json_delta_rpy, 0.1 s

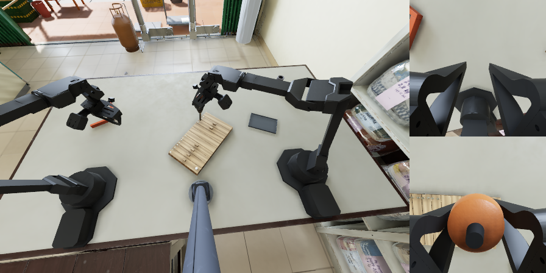R 373 -29 141, 19 26 -95, 81 -59 0, 38. L 302 342 149, 1 0 -100, -48 -88 -1, 34. Head -6 60. Camera -94 -7 652, 50 -5 -87, -10 -100 0

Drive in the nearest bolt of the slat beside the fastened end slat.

{"right": {"grip": 0.50}}
